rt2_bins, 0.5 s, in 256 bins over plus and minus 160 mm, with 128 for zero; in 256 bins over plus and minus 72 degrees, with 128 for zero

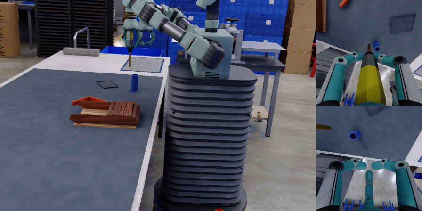R 373 -343 270, 0 0 -100, -42 -91 0, 15, tips 0 -15 133, 13 8 133, -13 8 132. L 447 -200 290, 1 0 -100, 77 -64 1, 27, tips 0 21 145, 18 -12 145, -18 -10 146. Base. Camera 305 1847 652, -2 -94 -33, -100 0 5

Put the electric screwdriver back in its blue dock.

0 128 129 129 128 128 128 228 128 128 128 128 128 128 128 128 128 129 129 128 128 128 128 234 128 128 128 128 128 128 128 128 128 126 111 121
